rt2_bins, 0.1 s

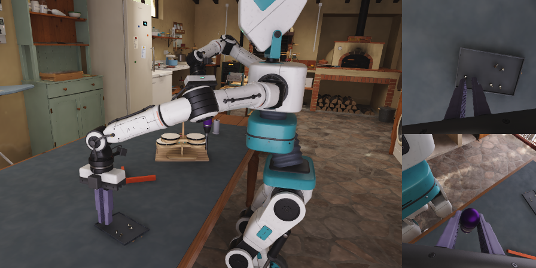R 290 116 1044, -40 45 -80, 74 67 0, 35. L 483 570 789, 0 0 -100, -100 5 0, 13. Base. Camera -5 1240 1311, 27 -92 -29, -96 -29 4

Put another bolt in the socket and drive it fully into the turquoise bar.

0 128 128 128 128 128 128 205 128 130 128 128 128 128 229 128 128 128
